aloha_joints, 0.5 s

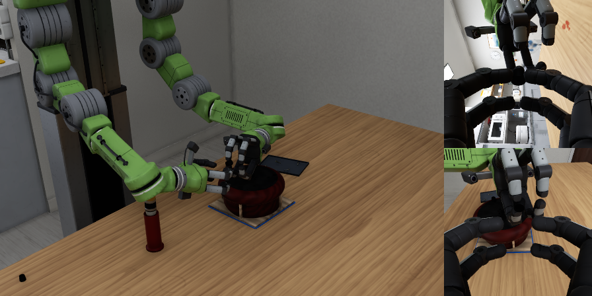R joints 9 3 67 10 110 -117 27, 549 -32 187, -1 95 -32, 100 1 0, 29, tips 19 -23 130, 18 23 130, -18 23 130, -18 -22 131. L joints 5 -6 41 52 119 -93 -65, 568 -4 209, 30 -95 0, 0 0 -100, 10, tips 18 13 131, 18 -13 130, -18 -11 129, -18 10 129. Torso joints 719. Base. Camera 1472 -934 883, -64 63 -43, 72 70 -4
[0.092, -0.106, 0.713, 0.916, 2.071, -1.623, -1.136, 0.08, 0.018, 0.013, 0.131, 0.018, -0.013, 0.130, -0.018, -0.011, 0.129, -0.018, 0.010, 0.129, 0.154, 0.056, 1.172, 0.178, 1.915, -2.044, 0.480, 0.23, 0.019, -0.023, 0.130, 0.018, 0.023, 0.130, -0.018, 0.023, 0.130, -0.018, -0.022, 0.131, 0.719, 0.000, 0.000, 0.000]

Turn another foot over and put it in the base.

[0.092, -0.117, 0.744, 0.885, 2.074, -1.623, -1.147, 0.00, 0.018, 0.011, 0.129, 0.018, -0.010, 0.129, -0.018, -0.011, 0.129, -0.018, 0.010, 0.130, 0.087, 0.028, 1.143, 0.268, 1.891, -1.966, 0.484, 0.16, 0.019, -0.020, 0.131, 0.018, 0.020, 0.131, -0.018, 0.020, 0.131, -0.018, -0.020, 0.131, 0.720, 0.000, 0.000, 0.000]
